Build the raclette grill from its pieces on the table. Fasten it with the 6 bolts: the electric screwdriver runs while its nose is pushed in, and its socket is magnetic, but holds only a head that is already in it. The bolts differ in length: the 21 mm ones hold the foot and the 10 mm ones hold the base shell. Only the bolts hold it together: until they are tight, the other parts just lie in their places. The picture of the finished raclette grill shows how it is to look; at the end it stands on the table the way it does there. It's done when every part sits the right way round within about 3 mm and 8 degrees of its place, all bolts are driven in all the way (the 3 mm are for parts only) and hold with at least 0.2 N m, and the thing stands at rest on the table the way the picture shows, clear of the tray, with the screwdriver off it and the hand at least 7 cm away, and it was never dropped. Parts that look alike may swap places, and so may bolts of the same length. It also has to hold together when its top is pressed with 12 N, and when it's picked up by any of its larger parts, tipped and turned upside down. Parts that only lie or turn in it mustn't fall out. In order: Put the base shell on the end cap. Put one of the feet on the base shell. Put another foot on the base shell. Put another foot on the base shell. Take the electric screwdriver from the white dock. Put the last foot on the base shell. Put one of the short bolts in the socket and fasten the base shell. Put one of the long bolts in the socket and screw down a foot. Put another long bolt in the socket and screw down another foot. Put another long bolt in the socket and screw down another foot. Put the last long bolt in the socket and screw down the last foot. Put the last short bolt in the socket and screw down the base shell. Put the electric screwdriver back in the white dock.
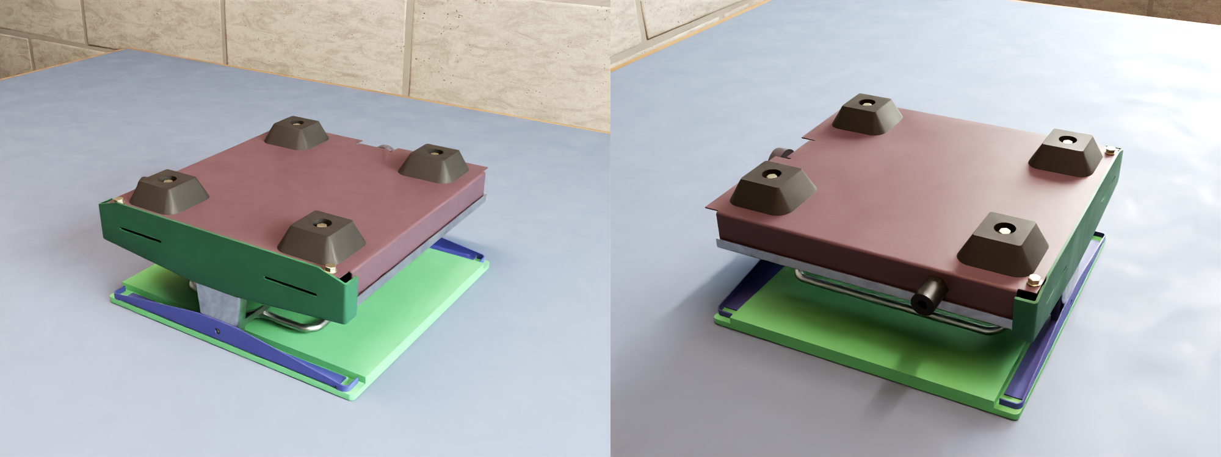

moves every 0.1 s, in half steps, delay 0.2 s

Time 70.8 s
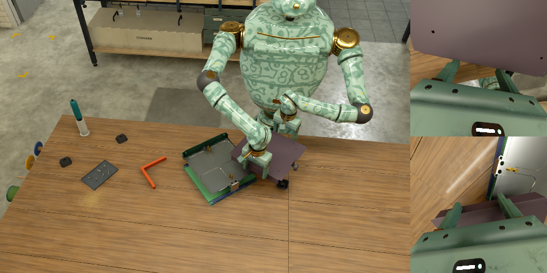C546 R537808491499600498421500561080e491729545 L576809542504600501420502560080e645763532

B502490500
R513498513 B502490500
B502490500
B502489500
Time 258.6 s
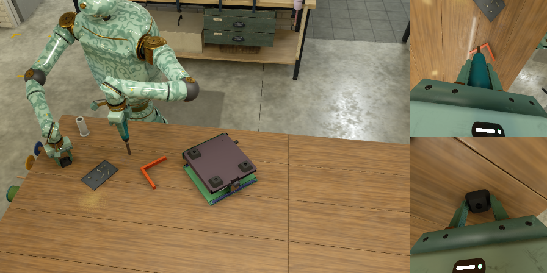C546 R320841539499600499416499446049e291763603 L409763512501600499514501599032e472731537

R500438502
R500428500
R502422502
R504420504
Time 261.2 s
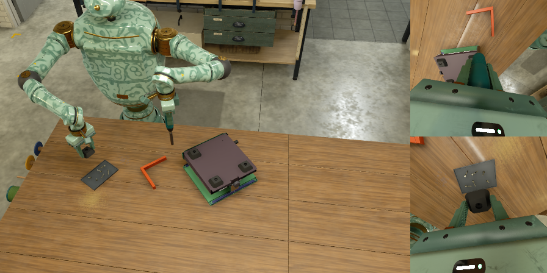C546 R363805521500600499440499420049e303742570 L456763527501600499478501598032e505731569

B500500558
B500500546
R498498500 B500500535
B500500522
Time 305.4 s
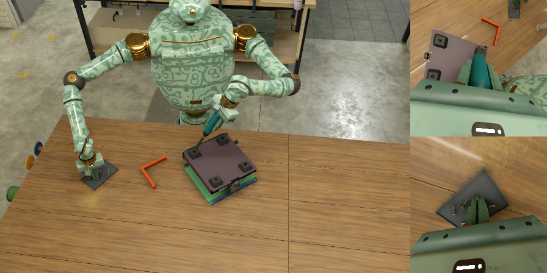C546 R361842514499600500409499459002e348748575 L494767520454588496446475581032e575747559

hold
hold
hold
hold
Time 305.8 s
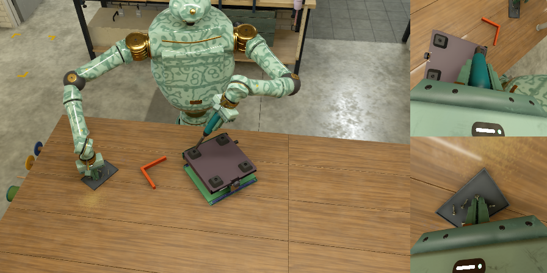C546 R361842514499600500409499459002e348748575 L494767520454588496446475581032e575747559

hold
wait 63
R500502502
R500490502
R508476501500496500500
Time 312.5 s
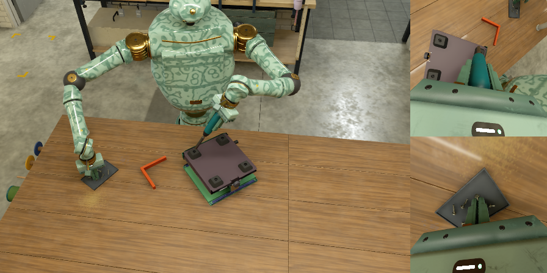C546 R361842514499600500409499458002e348748575 L494767520454588496446475581032e575747559

R526458502500490498500
R552452504500484494500
R581456504499476490500
R596466503501468490500
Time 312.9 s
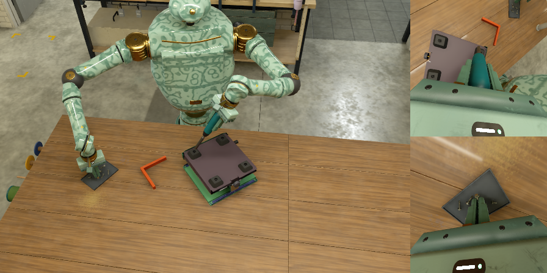C546 R365836514500600499411499454002e347746576 L494767520454589496446475581032e575746559

R602470500501466490500
R602470500499466488500
R603472504497466486500
R605474504497466486500
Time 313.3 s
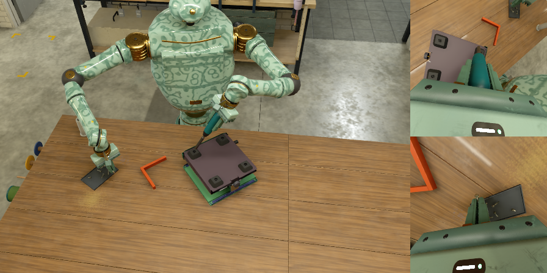C546 R386828514507600500424505435002e348744574 L494767520454589496446475581032e575746559

R604474500497466488500e525496462
R604472500495466488500
R604472502495466488500
R603472504495468488500
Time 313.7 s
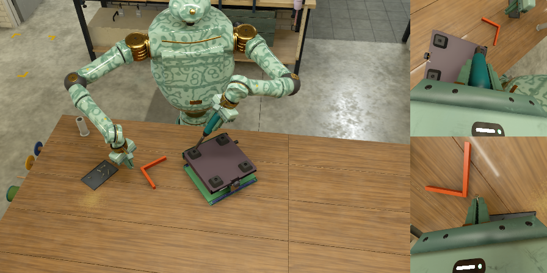C546 R408823515516599500443509418002e352744568 L494767520454589496446475581032e575747559

R602470502493468486500
R600470503491468487500
R605472504491466487500
R609472504491468489500
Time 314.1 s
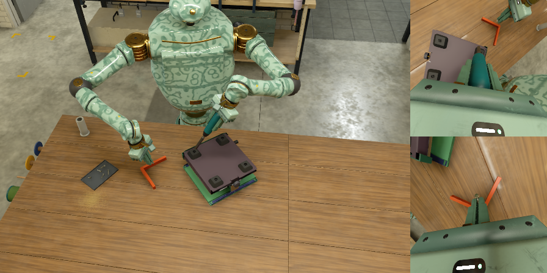C546 R430817516524597501465509407002e359745560 L494767520454589496446475581032e575747559

R608472502491468489500
R607472504491468487500
R607470506489468487500
R597468507489474489500
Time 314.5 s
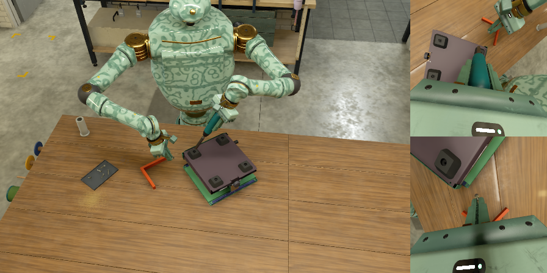C546 R453811517532595501490505401002e369745551 L494767520454589496446475581032e575747559

R577470506493484492500
R555476506498492496500
R532484504
R516490501
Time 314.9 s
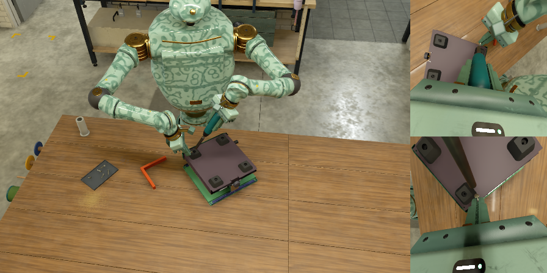C546 R472805518538593502506499400002e381745544 L494767520454589496446475581032e575747559

R508494501
R502496502
hold
hold
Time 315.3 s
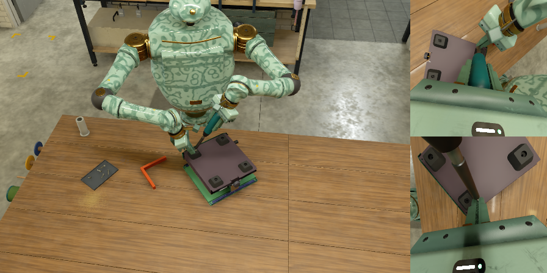C546 R475803518538593502507499400002e385745542 L494767520454589496446475581032e575747559

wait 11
R498498500
R496492498498498502500
R494486498
R496486500498500502500
R500490502
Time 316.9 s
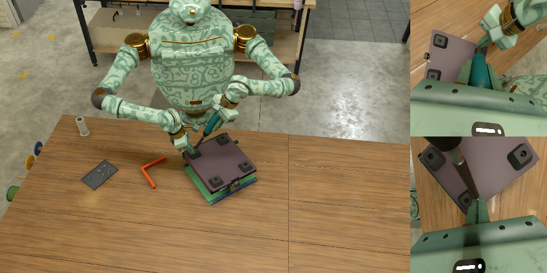C546 R475802518537593502507499400002e385744542 L494767520454589496446475581032e575747559

R502492502
R502492502
R500492500
R498490500
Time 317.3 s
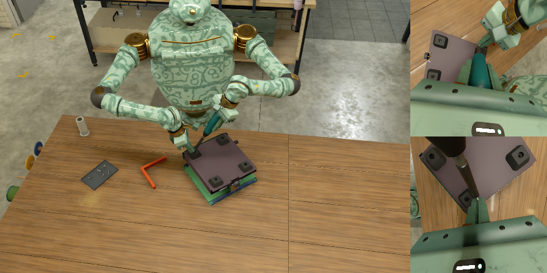C546 R474800518536593501507498400002e385743542 L494767520454589496446475581032e575747559

R496490500
R496492500500500496500
R500496500501500482500
R504500500502500468500
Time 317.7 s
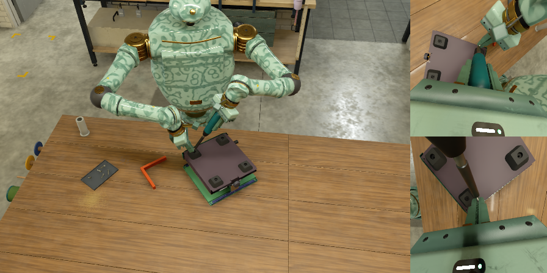C546 R474799518536593501507498400002e385742542 L494766520452588496447475581032e576747559

R504500502503500462500
R504500502503500462500
R508500501503500462500
R508500501501500464500 L500500502498508496500
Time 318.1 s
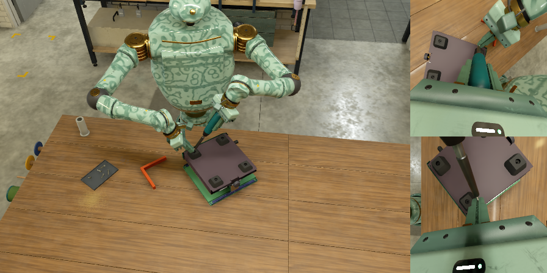C546 R474799518552585502507498400002e378749546 L494767520452588496446475581032e576747559

R504498502500500476500 L498500502482534495500
R500496502 L498500502467560494500
R502496502 L500500502462574495500
L498502500460576495500
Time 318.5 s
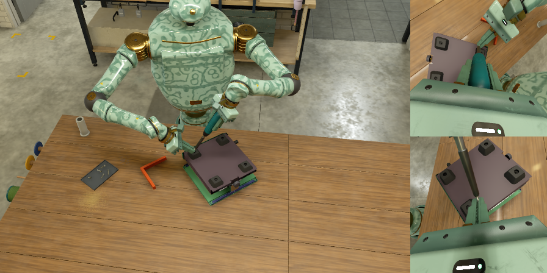C546 R476800518570571503507498400002e373757552 L494766520454588495454481587032e575747559

R502494502 L496502500460574495500
L496500502460572497500e482530499
L498500502462568497500
L498502500468556496500
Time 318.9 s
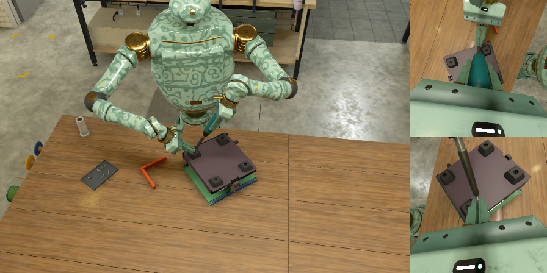C546 R476799518570571503506498400002e373757552 L494766519454589494506510599032e573751558

L498502500482532497500
L498502500494510500500
hold
hold
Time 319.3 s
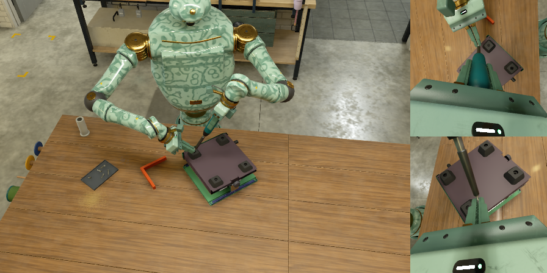C546 R476799518570571503506498400002e373757552 L494766519454588493543529585032e570755558

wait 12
R500498504
R498502504
R496508502
R494508502499500512500
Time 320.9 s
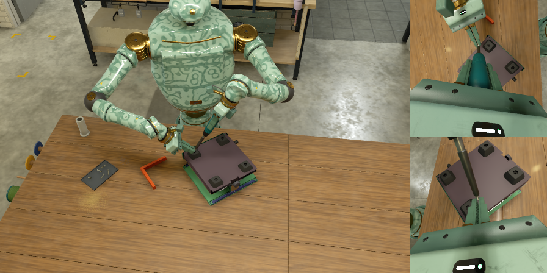C546 R476799518570571503506498400002e373757552 L494766519453588493544530585032e570755558

R492508501498500530500 L498498500498500500500
R494502502495500544500 L500496502
R494500500496500548500
R492500501495500542500
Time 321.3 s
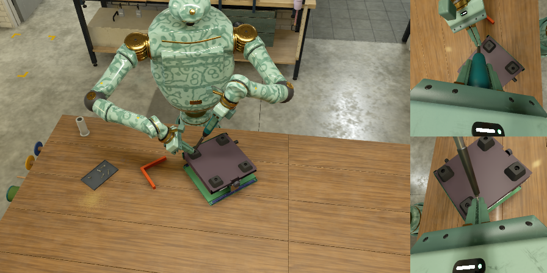C546 R475801518564577503507498400002e374754550 L493767519454588492543530585032e570756558

R492500501496500530500
R496498500499500516500
hold
hold
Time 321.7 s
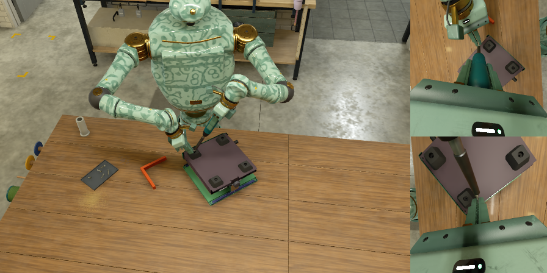C546 R473802518539592500508497400002e383745543 L493767519454588492544530585032e570756558

hold
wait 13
R502496500498502500500
R506492498496502500500
R506492500
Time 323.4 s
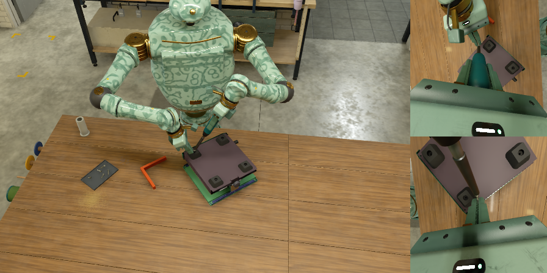C546 R473802518537593500508497400002e384744543 L493767519454588492544530585032e570756558

R504492502
R504492504
R502492502
R498490500
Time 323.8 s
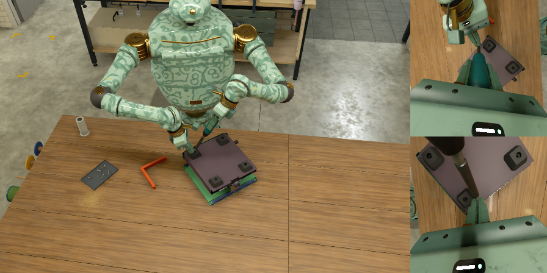C546 R474800517537593499507496400002e384743542 L493767519454588492544530585032e570756558

R496490500
R496492502
R496494502500500496500
R500498502501498484500
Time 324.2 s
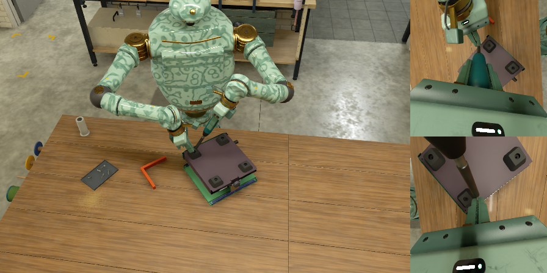C546 R474799517536593499507496400002e384742542 L493766519453588492543531585032e570756558

R504502502502498470500
R506502500503500464500
R506502502503500462500
R508500501503498460500
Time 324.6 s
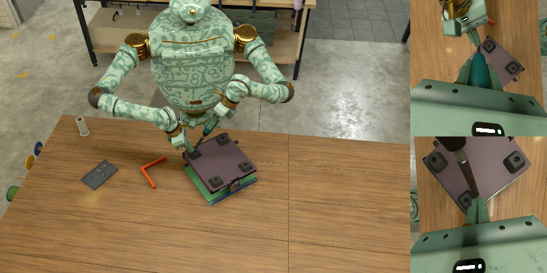C546 R474799518546589500507496400002e380746545 L493766519453588492543531585032e570756558

R508500501501498464500 L498500502502494500500
R504498502500500478500 L498498502516470503500
R502496502 L498498502533442506500
L498498504540428505500e512480499
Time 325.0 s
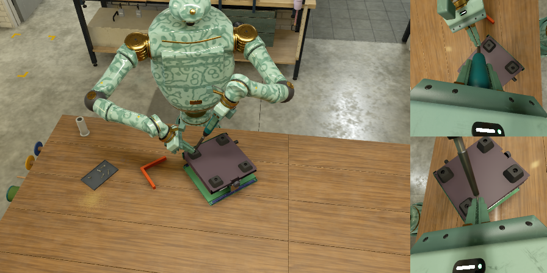C546 R475800517568573502507496400002e373756551 L494766519454588492542530586032e570755558

R502496502500500498500e500494496 L500500504540426505500
R502496502 L498500504542426505500
L498498502540428505500
L496498502538434505500
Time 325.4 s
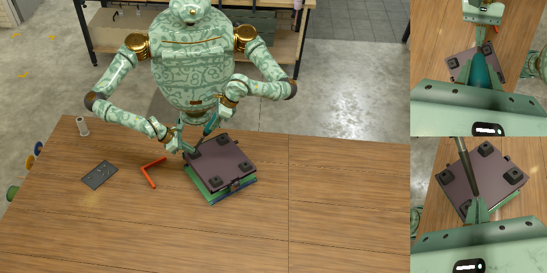C546 R476800518571570502507496400002e372757552 L494766519454589493496506600032e573751558

R500496502 L496500502533444506500
L496500502520466504500
hold
hold
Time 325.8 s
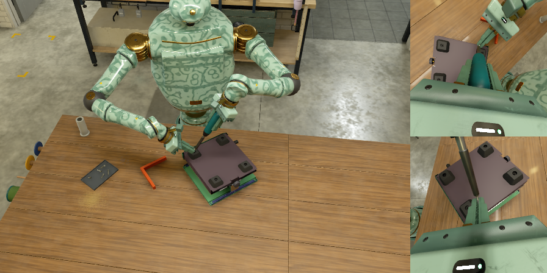C546 R476799518571570502506496400002e372756552 L494766520454589495450479584032e575746558

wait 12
R500500500
R498502500
R498506500
R496508500501500508500
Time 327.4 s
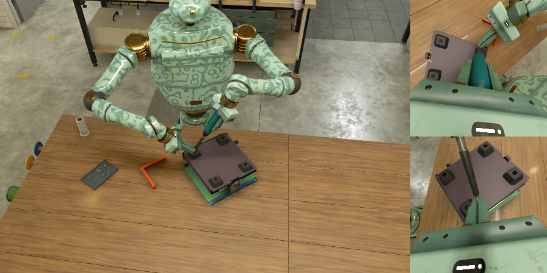C546 R475799518571570502507496400002e372756552 L494766520454589495445476580032e576745558

R494506500500500524500
R494504502499500540500 L502496502500500500500
R494504502498502548500
R494500500497502546500
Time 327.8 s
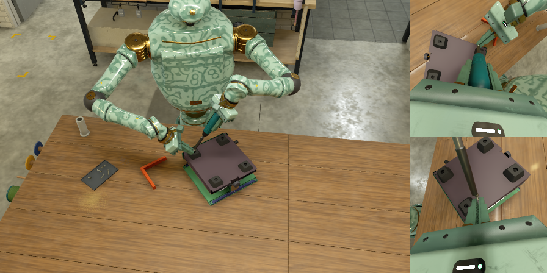C546 R475801517566575502507496400002e373755551 L493767520454588496446475581032e576746558

R494498498497502536500
R496498500498500522500
hold
hold
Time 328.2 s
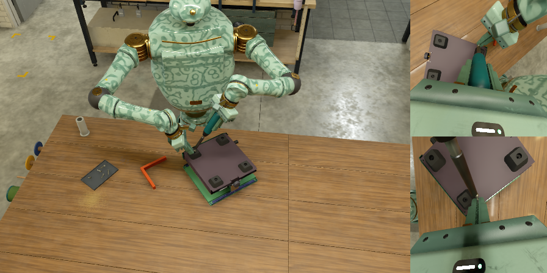C546 R474802517541591500507497400002e382744543 L494767520454589496446476581032e576745558

R500498500500500500500
hold
hold
hold
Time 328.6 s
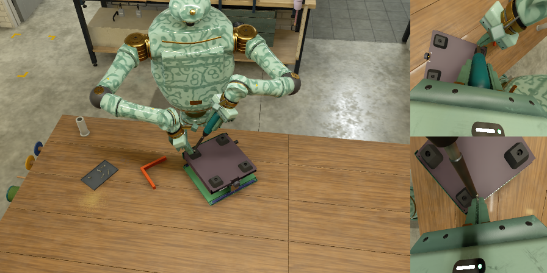C546 R473802517537593500507497400002e384743542 L493767520454589496446476581032e576745558

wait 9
R500498502
R502494506500500502500
R505490510502500502500
R507490508
R504492504
R504492502
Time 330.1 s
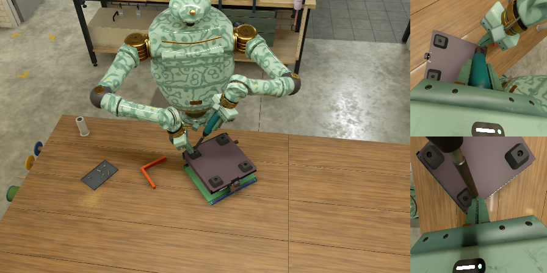C546 R474801518536593500507497400002e385742542 L494767520454589496446476581032e576745558

R504492502
R502492502
R498492502
R494492500
